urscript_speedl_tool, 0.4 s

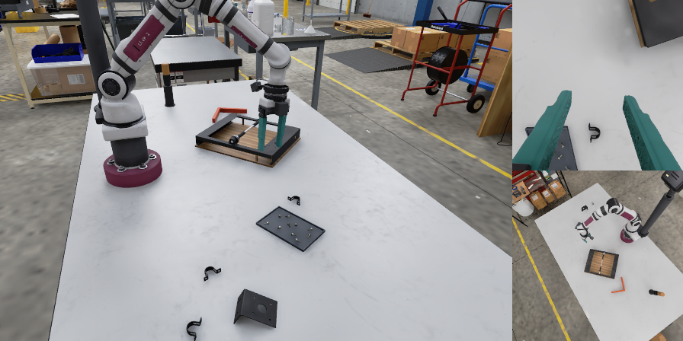R 47 453 896, -7 99 -10, 80 11 59, 56. Camera 575, 1 52 86, 100 -1 0

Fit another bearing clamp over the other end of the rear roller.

speedl(in_tool([-0.066, 0.005, 0.018, 0.07, -0.01, 0.71]), a=5)
rq_move(77)
